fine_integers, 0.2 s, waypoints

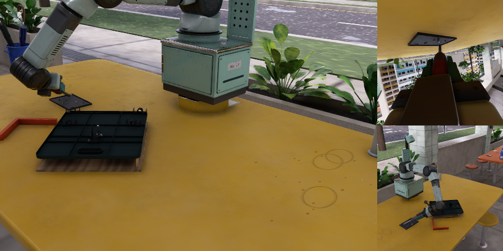R 415 -319 82, -65 -58 -49, 66 -75 0, 35. Camera 1030 854 479, -69 -61 -39, -67 74 2
41486,-31943,8173,22791,8636,-13395,3540

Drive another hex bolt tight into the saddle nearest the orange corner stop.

41334,-32109,8270,22767,8626,-13422,2541
